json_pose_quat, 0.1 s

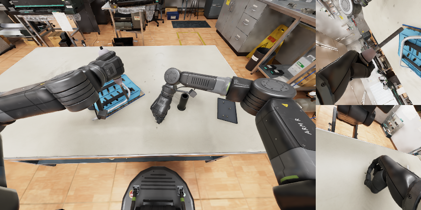R 419 -16 765, -4 0 -100, -82 56 3, 0, tips 18 40 106, 20 53 107, 6 44 67, -10 41 59, -21 40 54. L 519 200 1008, 78 55 -30, -56 82 6, 0, tips 36 -63 103, 20 -35 72, 5 -34 71, -9 -30 66, -21 -29 65. Base. Camera 158 2 1250, 59 1 -81, 1 -100 0
{"right": {"position": [0.419, -0.016, 0.765], "rotation": [0.017, 0.466, -0.884, -0.008], "gripper": 0.000, "thumb": [0.018, 0.040, 0.106], "index": [0.020, 0.053, 0.107], "middle": [0.006, 0.044, 0.067], "ring": [-0.010, 0.041, 0.059], "little": [-0.021, 0.040, 0.054]}, "left": {"position": [0.519, 0.200, 1.008], "rotation": [0.559, -0.222, 0.774, 0.197], "gripper": 0.000, "thumb": [0.036, -0.063, 0.103], "index": [0.020, -0.035, 0.072], "middle": [0.005, -0.034, 0.071], "ring": [-0.009, -0.030, 0.066], "little": [-0.021, -0.029, 0.065]}, "base": [0.000, 0.000, 0.000]}

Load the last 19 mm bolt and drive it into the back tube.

{"right": {"position": [0.419, -0.016, 0.764], "thumb": [0.018, 0.042, 0.104], "index": [0.020, 0.050, 0.106], "middle": [0.006, 0.045, 0.065], "ring": [-0.010, 0.042, 0.057], "little": [-0.021, 0.041, 0.053]}, "left": {"position": [0.519, 0.200, 1.009], "rotation": [0.557, -0.222, 0.776, 0.196], "thumb": [0.034, -0.065, 0.102], "index": [0.021, -0.045, 0.055], "middle": [0.005, -0.045, 0.057], "ring": [-0.011, -0.044, 0.055], "little": [-0.022, -0.041, 0.046]}}
